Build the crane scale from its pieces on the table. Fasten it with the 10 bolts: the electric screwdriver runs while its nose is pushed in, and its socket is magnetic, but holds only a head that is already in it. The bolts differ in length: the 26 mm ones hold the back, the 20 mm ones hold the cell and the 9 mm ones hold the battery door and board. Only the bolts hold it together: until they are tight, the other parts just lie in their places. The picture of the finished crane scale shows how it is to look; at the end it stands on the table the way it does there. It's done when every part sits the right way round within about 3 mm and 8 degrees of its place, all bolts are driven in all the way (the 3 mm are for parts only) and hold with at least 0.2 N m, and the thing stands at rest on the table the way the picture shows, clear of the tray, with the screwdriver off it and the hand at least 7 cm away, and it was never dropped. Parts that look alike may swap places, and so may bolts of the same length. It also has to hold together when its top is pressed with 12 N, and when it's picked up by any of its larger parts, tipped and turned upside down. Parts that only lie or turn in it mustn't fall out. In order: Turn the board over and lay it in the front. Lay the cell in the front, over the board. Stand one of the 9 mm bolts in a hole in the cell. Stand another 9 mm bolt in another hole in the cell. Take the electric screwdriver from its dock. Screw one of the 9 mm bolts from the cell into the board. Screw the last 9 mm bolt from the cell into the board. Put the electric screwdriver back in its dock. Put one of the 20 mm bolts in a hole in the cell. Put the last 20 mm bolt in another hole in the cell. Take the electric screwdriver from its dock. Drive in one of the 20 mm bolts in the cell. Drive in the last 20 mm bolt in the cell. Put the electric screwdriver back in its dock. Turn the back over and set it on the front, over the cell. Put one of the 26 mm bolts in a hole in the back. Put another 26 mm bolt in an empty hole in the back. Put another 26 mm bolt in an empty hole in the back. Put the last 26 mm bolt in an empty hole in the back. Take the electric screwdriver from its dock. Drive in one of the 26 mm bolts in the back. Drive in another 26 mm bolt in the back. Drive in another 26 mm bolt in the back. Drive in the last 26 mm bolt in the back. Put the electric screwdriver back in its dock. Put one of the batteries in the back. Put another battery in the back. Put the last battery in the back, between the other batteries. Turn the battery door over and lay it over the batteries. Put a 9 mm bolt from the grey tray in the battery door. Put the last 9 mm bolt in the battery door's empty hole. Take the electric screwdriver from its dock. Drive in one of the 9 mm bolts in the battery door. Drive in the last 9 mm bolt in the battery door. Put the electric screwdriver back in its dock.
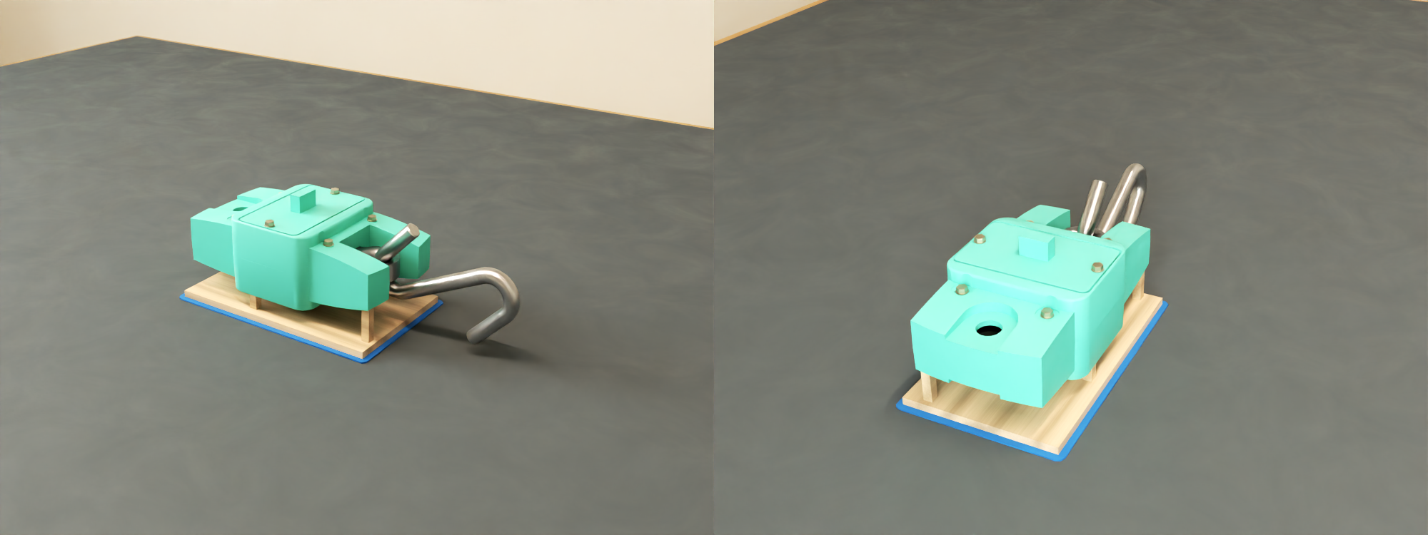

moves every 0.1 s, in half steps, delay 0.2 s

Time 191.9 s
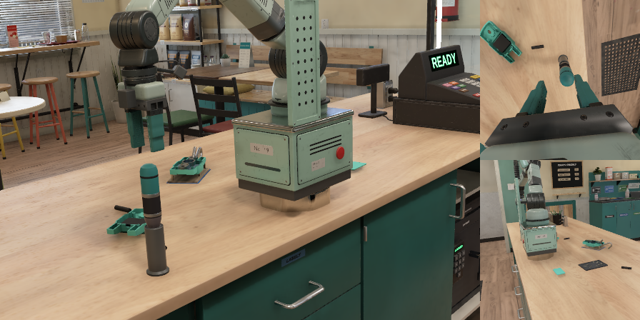C515 R453574554501600500570499429055e484480619

R500566500
R499556502
R499542502
R498526499499500502500
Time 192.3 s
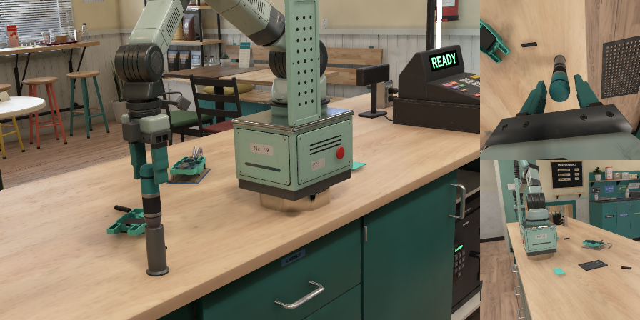C515 R453590551501600500572500430055e481488614

R500516500
R500506500
hold
hold
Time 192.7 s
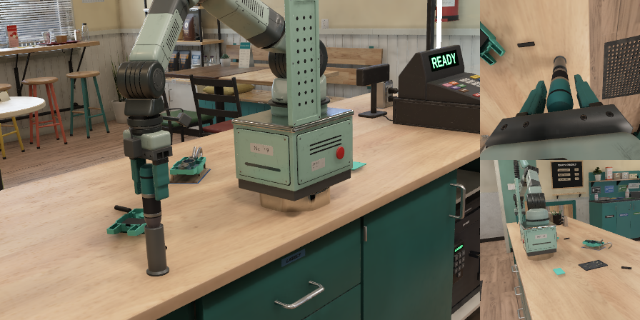C515 R453596551500600500572500430055e480491612

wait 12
R500500500500500500460
R500500500500500500460
R500500500500500500460
R500500500500500500461
